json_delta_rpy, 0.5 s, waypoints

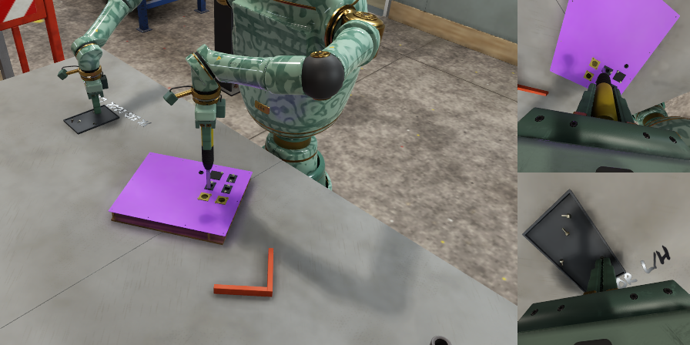R 425 -484 15, -1 0 -100, -39 -92 0, 2. L 432 80 192, 0 1 -100, -69 -72 0, 30. Base. Camera 1139 922 972, -57 -53 -63, -71 71 4

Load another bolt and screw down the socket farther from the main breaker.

{"right": {"position": {"x": 1.0, "y": 0.2, "z": 0.6}, "rotation": {"roll": 0.0, "pitch": -0.1, "yaw": 0.8}, "grip": 0.00}, "left": {"position": {"x": 0.0, "y": 0.3, "z": -6.1}, "rotation": {"roll": 0.1, "pitch": 0.0, "yaw": 0.0}, "grip": 0.18}, "base": {"forward": 0.0, "left": -0.1, "turn_left": 0.0}}
